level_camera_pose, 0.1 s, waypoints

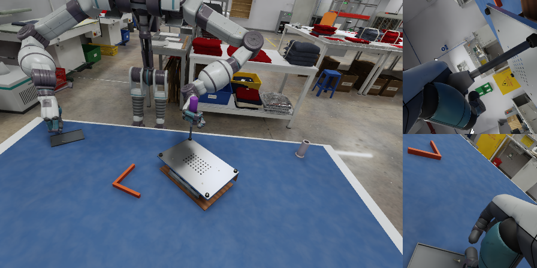R -639 625 776, 0 100 0, 32 0 -95, 0, tips 24 43 133, 27 74 136, 9 54 92. L 64 467 719, 72 2 -69, 69 9 72, 0, tips 48 -74 129, 29 -47 85, 8 -47 83. Base. Camera 1461, 6 60 80, 100 -10 0
R340656444500600500532500405000t500500500i500500500m500500500 L516617430572502431569509572000t500500500i500500500m500500500 B500500500

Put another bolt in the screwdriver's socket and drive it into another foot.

R340656444501600500532500405000 L516617429572503431569508572000t498496498i502490487m500490490
